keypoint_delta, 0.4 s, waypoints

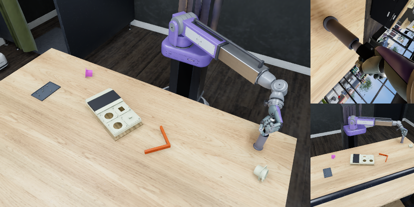R 475 863 686, -85 28 -46, 53 34 -78, 0, tips 36 65 102, 19 31 73, 5 29 74, -8 26 70, -18 29 64. Base. Camera 1021, 1 71 71, 100 -1 0

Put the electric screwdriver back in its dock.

R500507500499501501500501501t498503498i501500485m500500500r500500499l503501498
